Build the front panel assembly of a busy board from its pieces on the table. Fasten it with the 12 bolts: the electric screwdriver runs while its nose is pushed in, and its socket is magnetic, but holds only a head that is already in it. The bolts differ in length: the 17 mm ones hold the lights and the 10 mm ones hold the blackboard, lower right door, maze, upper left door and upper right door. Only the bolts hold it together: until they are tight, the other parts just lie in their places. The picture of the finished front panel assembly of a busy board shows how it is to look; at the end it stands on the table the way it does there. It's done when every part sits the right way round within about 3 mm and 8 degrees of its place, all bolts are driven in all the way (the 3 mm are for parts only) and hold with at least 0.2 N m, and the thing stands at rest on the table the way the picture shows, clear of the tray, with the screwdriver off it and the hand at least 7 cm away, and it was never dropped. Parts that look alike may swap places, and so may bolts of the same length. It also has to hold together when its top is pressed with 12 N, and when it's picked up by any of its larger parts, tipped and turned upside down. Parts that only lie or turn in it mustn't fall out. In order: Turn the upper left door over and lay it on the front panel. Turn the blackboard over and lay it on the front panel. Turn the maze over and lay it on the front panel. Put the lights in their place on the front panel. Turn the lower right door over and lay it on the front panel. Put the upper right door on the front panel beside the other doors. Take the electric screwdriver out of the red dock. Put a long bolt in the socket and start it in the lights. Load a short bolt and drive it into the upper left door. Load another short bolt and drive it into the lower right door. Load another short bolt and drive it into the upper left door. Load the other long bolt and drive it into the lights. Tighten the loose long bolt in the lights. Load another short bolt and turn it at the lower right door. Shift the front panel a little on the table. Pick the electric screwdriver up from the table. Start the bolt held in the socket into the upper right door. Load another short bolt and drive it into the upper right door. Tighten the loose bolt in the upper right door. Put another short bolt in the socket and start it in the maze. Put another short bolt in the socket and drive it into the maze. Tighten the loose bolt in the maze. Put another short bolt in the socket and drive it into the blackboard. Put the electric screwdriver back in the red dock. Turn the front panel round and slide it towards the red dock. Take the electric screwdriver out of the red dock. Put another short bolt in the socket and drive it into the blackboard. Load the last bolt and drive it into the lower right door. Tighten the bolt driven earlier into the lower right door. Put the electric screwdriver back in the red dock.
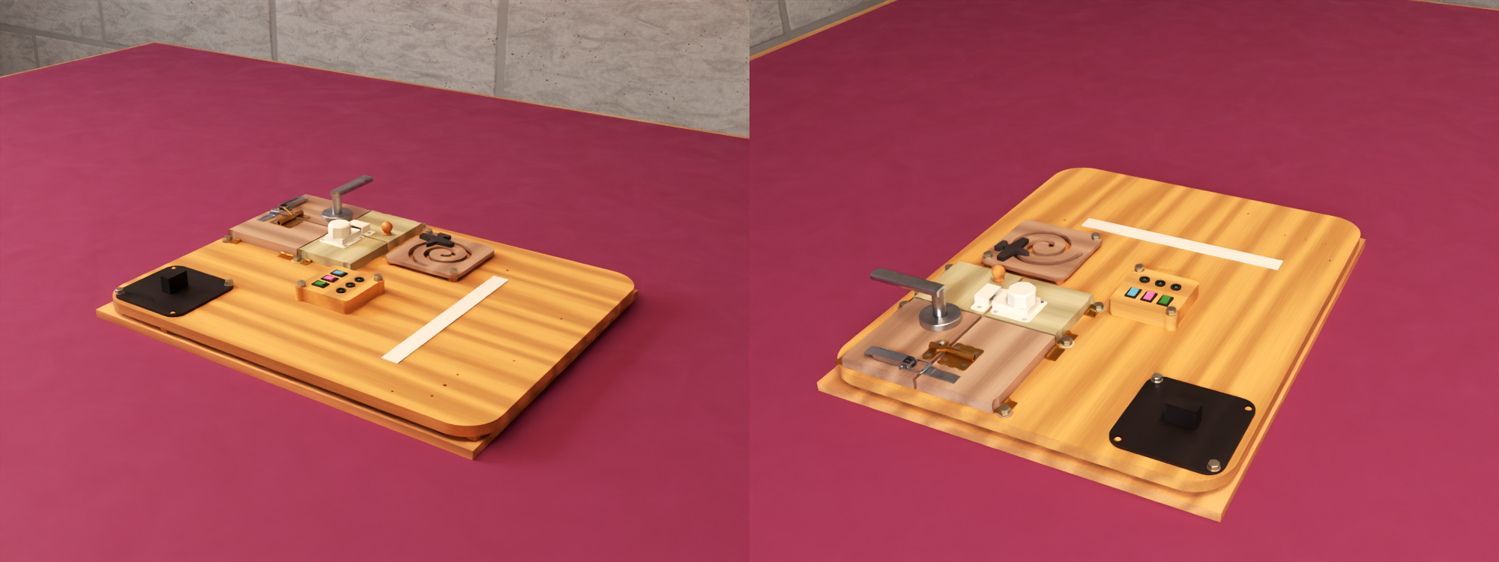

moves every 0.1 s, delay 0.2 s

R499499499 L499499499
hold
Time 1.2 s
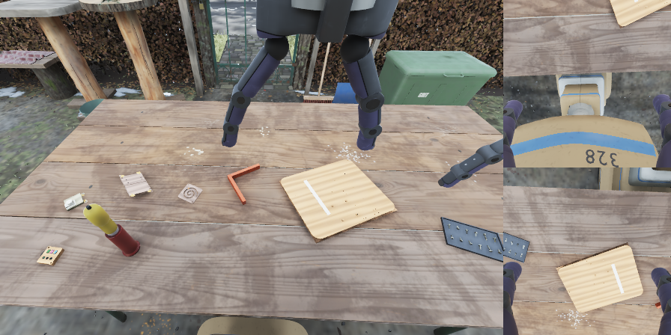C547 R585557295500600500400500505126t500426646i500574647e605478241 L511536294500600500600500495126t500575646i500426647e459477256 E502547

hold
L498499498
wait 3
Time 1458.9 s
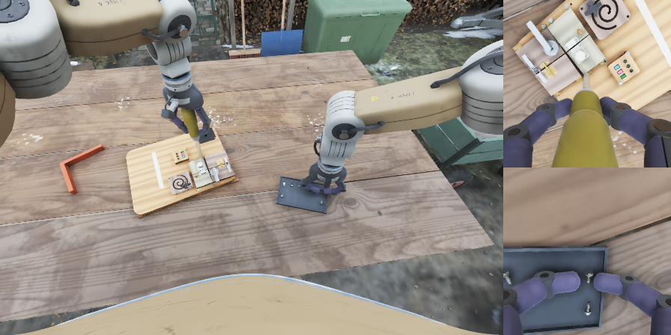C557 R552647320512599497597488477012t500486630i500514631e579541304 L458610351497600498402497519022t500519645i500480646e436527305 E500557

R500499498t500501500i500499500
R500501498t500503499i500496498
R500502498
R500502499t500503499i500496498
hold
Ri500498500
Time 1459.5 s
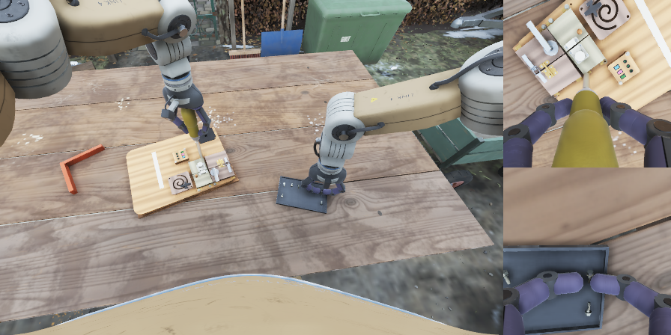C557 R552648320511599497597488477006t500488628i500511629e579542304 L458610351497600498402497519022t500519645i500480646e436527305 E500557

Rt500501501
Ri500499500
Rt500501501i500498500
Rt500501501
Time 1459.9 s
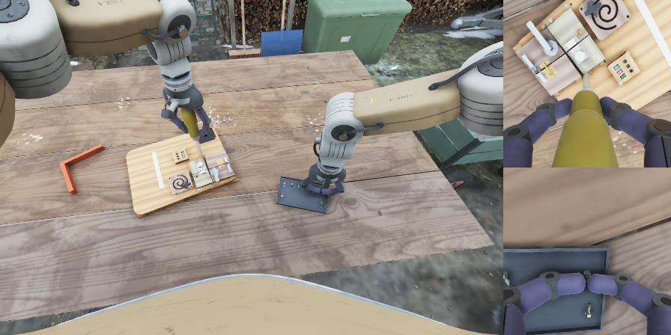C557 R552648320511599497597488477001t500491628i500508628e579542304 L458610351497600498402497519022t500519645i500480646e437527305 E500557

Ri500498500
Rt500501501
Ri500498500
hold
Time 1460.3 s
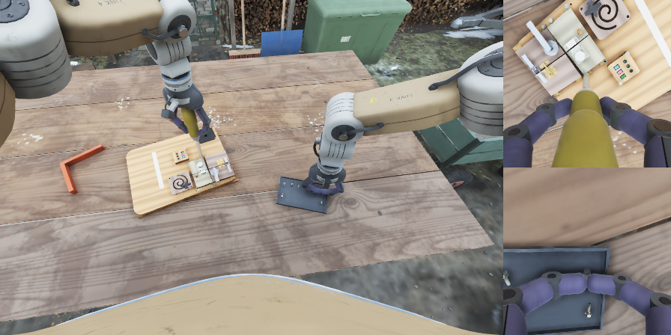C557 R552648320511599497597488477000t500492628i500507628e579542304 L458610351497600498402497519022t500519645i500480646e437527305 E500557

Rt500501500
Ri500497499
R500498499
R498497499500500501500
R496497500501500502500t500502500
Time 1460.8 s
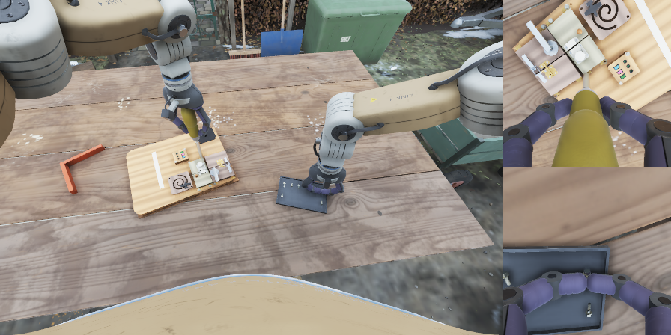C557 R552648320511599497597488477000t500492628i500507629e579542304 L458610351497600498402497519022t500519645i500480646e437527305 E500557

R495497500501500502500
R495498500501501503500
R495499500
R497499500500500502500t500502499i500497498
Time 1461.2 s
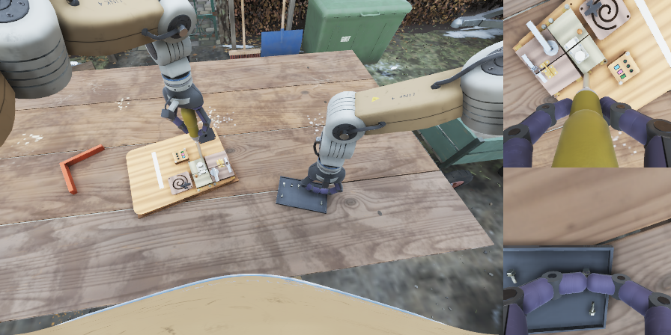C557 R550647320510600497597490477000t500492629i500507629e579541303 L458610351497600498402497519022t500519645i500480646e436527305 E500557

R498499499t500501499i500498499
R499499499t500499500i500499500
Rt500498500i500502500
Rt500497500i500504500
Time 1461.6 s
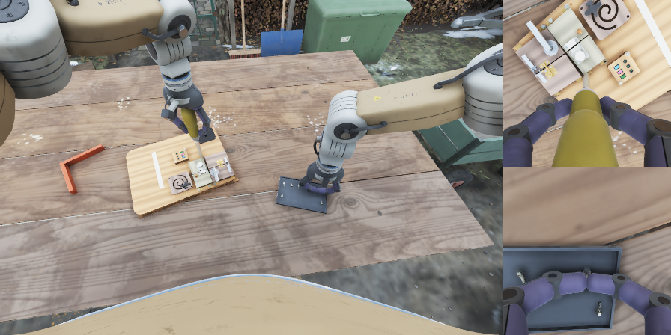C557 R549648321507600497597493477000t500492629i500507629e580542303 L458610351497600498402497519022t500519645i500480646e436527305 E500557

Rt500497501i500504501
hold
Rt500496501i500504501
Rt500496501
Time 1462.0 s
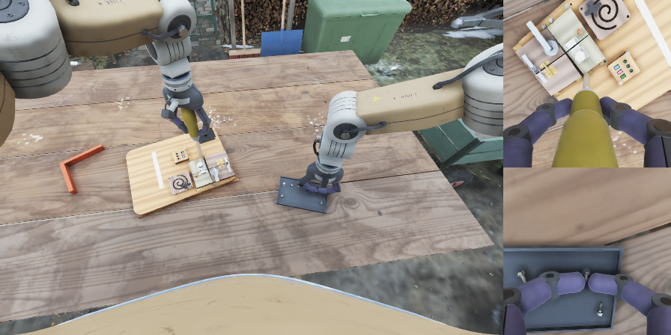C557 R549648321506600497597493477003t500490629i500509630e580542303 L458610351497600498402497519022t500519645i500480646e436527305 E500557

Rt500495501
hold
R500497498
R500495498
